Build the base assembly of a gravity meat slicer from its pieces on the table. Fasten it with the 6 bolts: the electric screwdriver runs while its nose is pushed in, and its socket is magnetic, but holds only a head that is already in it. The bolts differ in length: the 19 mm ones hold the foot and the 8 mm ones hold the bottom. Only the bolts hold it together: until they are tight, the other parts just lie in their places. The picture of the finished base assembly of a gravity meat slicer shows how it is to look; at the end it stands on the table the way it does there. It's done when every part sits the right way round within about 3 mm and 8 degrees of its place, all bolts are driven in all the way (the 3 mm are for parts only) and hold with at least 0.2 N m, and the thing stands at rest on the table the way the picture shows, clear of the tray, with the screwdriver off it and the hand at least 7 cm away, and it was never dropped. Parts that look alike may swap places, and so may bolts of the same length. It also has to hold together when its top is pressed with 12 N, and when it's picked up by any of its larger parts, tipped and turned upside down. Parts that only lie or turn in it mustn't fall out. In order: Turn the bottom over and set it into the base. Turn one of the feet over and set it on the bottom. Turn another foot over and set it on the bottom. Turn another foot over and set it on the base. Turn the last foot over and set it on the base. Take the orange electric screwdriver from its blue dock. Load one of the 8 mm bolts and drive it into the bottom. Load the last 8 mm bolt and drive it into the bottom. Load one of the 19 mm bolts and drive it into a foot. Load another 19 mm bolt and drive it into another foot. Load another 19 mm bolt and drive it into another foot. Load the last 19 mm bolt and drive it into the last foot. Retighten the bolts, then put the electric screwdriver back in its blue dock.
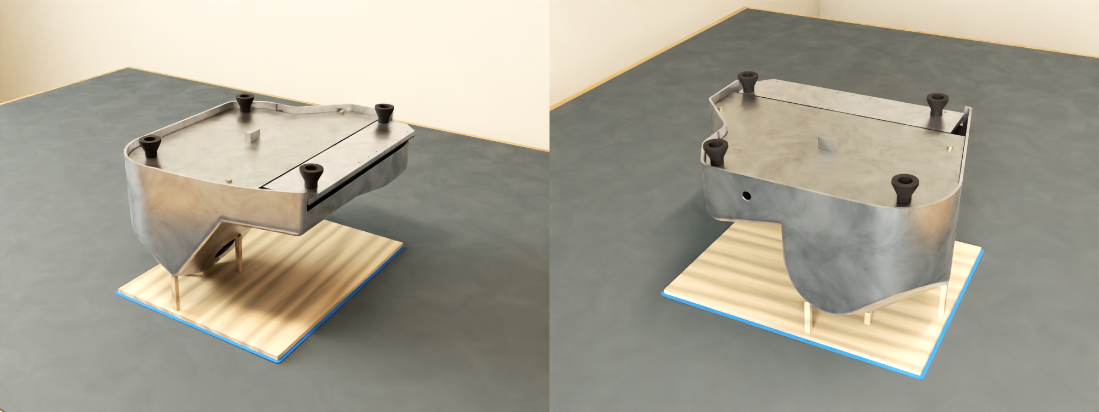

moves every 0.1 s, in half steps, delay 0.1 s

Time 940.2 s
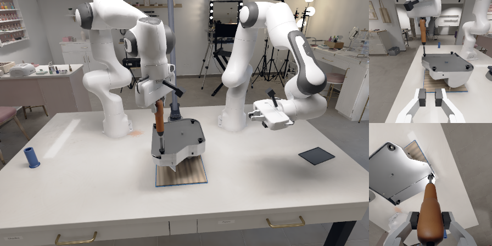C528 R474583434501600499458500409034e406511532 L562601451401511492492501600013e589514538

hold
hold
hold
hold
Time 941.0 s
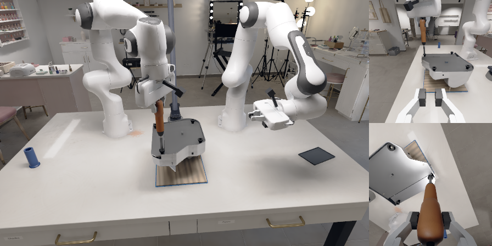C528 R474583434501600499457500410034e406511532 L562601451401511492492501600013e589514538

hold
hold
hold
hold
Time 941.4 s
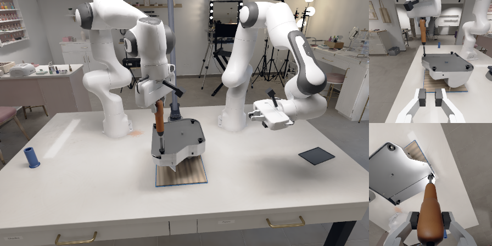C528 R474583434501600499457500410034e406511532 L562601451401511492492501600013e589514538

R498504500
R498492500
R500478500
R502464502
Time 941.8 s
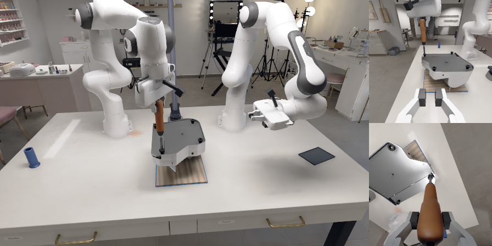C528 R474583434501600499457500410034e406511532 L562602451401511492492501600013e589514538

R508452503
R528460511
R549472520
R570484532500500500500
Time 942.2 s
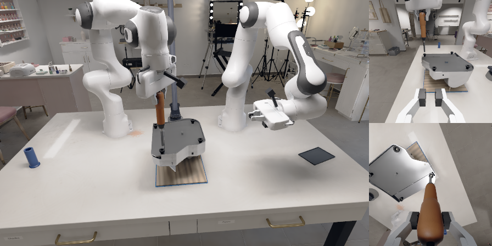C528 R478575436501600499457500410034e406511532 L562602451401511492492501600013e589514538

R583494538
R589496539
R592496541
R590494543
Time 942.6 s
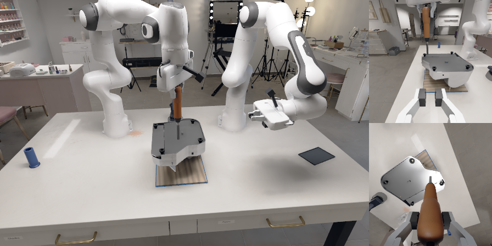C528 R496573444501600499456499410034e412513529 L562602451401511492492501600013e588514538

R586498544
R565508534
R541522523
R519528510
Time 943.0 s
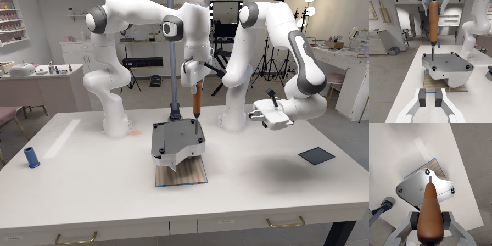C528 R512574452501600499457499410034e417515527 L562602451401511492492501600013e588514538

R506526503
R500518498
R500510498
R500508500
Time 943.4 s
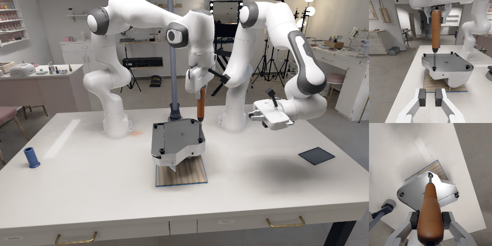C528 R513579453501600499457500410034e418516526 L562602451401511492492501600013e589514538

R500506502
R500506500
R500506500
R500510500
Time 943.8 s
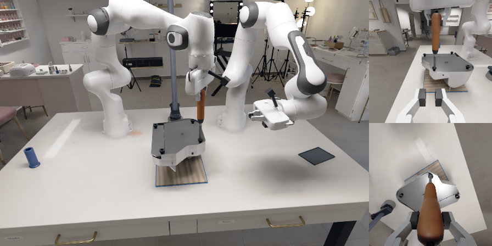C528 R513581453501600499457500410034e418516526 L562602451401511492492501600013e589514538

R500512500
R500512498
R500512498
hold
